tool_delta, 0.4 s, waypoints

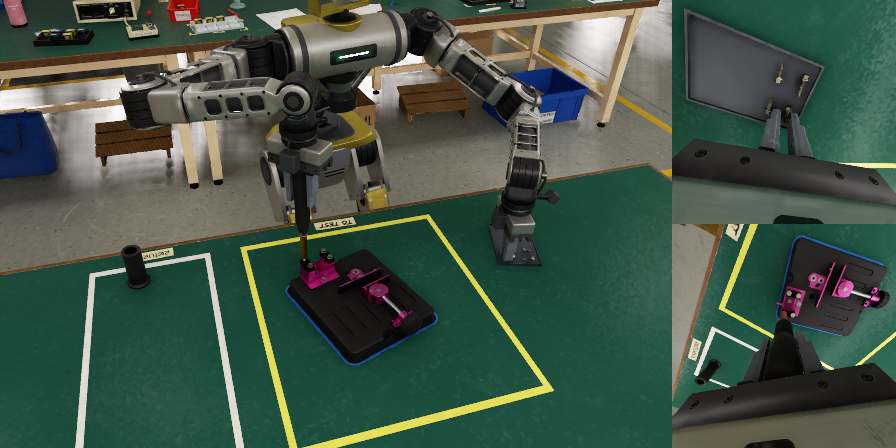R -66 613 909, 0 100 -1, 88 0 -47, 34. L 380 821 995, 1 100 0, 6 0 -100, 12. Base. Camera 841, 0 60 80, 100 0 0

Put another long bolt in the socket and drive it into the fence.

R500500506499501500490 L500499504500500500500 B500500500
